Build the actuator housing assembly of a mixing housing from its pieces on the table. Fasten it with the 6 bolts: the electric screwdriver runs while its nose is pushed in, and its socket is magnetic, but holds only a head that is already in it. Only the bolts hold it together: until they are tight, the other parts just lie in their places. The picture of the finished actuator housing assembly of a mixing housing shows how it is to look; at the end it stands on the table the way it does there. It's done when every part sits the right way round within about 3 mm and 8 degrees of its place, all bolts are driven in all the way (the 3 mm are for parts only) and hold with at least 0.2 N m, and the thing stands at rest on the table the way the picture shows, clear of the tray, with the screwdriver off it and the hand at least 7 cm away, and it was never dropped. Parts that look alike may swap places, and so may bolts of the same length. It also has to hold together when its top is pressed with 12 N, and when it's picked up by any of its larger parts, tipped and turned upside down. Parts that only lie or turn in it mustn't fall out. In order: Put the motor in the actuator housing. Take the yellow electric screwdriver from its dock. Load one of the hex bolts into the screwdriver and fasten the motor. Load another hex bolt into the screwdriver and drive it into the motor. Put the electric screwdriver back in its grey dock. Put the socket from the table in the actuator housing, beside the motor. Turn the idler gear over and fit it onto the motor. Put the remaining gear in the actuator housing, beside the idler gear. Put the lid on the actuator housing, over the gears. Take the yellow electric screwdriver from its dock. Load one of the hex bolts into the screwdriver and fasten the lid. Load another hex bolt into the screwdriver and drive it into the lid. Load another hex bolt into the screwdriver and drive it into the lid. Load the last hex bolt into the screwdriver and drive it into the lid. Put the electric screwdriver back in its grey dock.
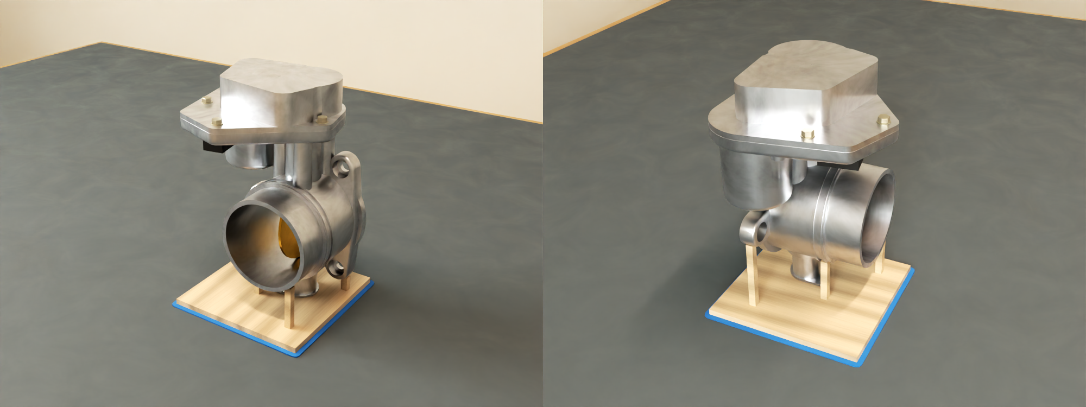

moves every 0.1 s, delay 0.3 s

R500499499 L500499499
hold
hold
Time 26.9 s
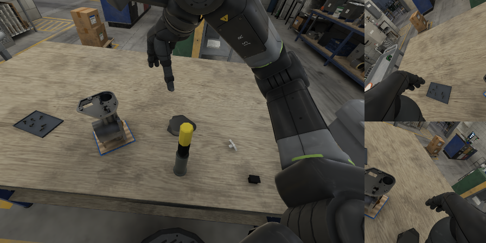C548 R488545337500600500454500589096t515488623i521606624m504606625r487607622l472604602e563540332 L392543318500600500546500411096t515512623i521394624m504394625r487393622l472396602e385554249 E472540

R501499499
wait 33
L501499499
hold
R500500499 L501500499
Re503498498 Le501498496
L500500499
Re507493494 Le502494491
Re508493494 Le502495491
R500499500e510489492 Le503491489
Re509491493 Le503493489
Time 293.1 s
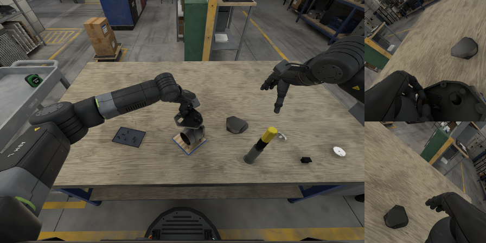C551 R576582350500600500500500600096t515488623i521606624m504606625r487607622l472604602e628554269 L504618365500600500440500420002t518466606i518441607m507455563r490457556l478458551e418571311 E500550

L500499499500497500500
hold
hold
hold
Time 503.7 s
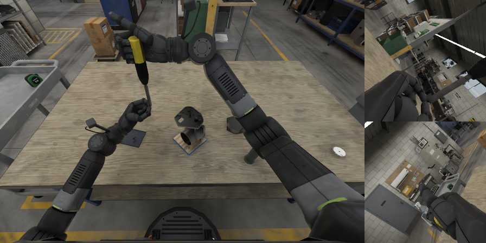C551 R455537341418501443443501582000t566595580i522547575m505545575r488545575l471548575e558584309 L470594350597479515516505401000t518460605i519446607m507455563r490457556l478458551e406619245 E500550

Lt500505500i499495500m500501502r500501502l500501501
Lt500506501i499493500m500501506r500501504l500501504
Lr500502507l500501503
Lm499500506l501501505
Lm499500506r500500504l500500503
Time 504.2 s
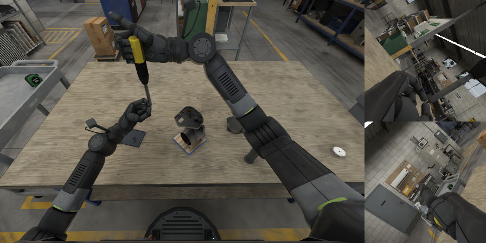C551 R455537341418501443443501582000t566595580i522547575m505545575r488545575l471548575e558584309 L470594350597479515516505401000t518464605i518442607m507456564r490458557l478459552e406619245 E500550

Lt500501500r500500502l500500503
Lr500500502
Lr500501502l501501502
L494500498m500500501l501501502
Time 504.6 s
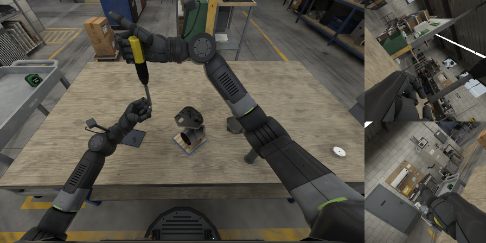C551 R455537341418501443443501582000t566595580i522547575m505545575r488545575l471548575e558584309 L470594350597479515516505401005t518468606i518438607m506456571r490459563l478460557e406619245 E500550

L486501497500501501500r500500501
L481505498501504506500
R502498499 L481507500501507512500
R509500500 L485507504501511519500
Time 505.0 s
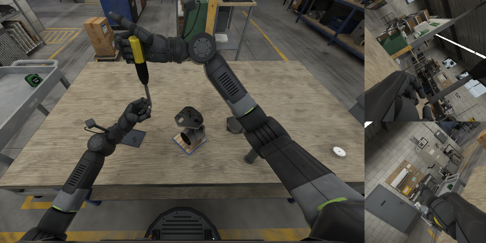C551 R455537341418501443443501582000t566595580i522547575m505545575r488545575l471548575e558584309 L468594350597479515516505401006t518468606i518437607m506457574r490460566l479461559e406619245 E500550

R518503503 L489507506501513523500
R530507506 L492507508501514525500
R539509508501499500500 L494508507501514526500
R546510509 L494508507502515526500
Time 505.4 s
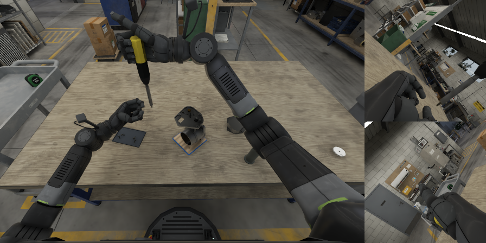C551 R458537341418501443443501582000t566595580i522547575m505545575r488545575l471548575e561585308 L461598350600500502502508400006t518468606i518437607m506457574r490460566l479461560e395612250 E500550

R549511510e528507490 L494508507502515526500
R550510510 L495507507501513523500
R551510509 L495506505501511521500
R550510509 L497505504501508516500
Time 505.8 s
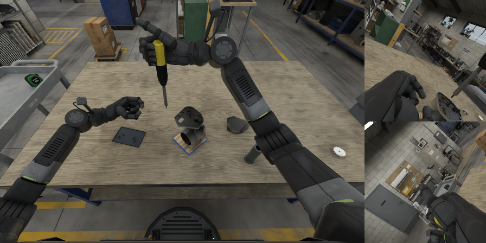C551 R474542345418501443443500582000t566595580i522547575m505545575r488545575l471548575e570588304 L458603353593534483480507402006t518468606i518437607m506457574r490460566l479461560e387601263 E500550

R546512509 L498503502501506512500
R534518506501500500500 L500500501500504507500
R520523503 L501499500
R508523500
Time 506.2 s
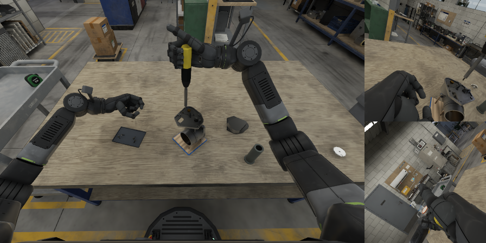C551 R493547349418501443443500582000t566595580i522547575m505545575r488545575l471548575e579591300 L456607354580553473467501406006t518468606i518437607m506457574r490460566l479461560e386594271 E500550

R503518500
R500510499
hold
hold
